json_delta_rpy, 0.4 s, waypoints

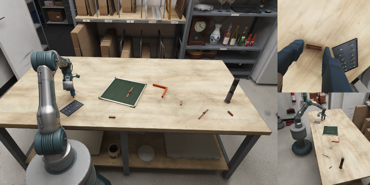R 570 96 38, -21 -9 -97, -90 -38 23, 53. Base. Camera -475 -443 926, 77 1 -63, 3 -100 1

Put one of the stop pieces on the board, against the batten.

{"arm": {"position": {"x": -6.7, "y": 15.3, "z": -10.0}, "rotation": {"roll": -0.1, "pitch": 0.2, "yaw": 0.3}}, "base": {"forward": 0.0, "left": 0.1, "turn_left": 0.0}}
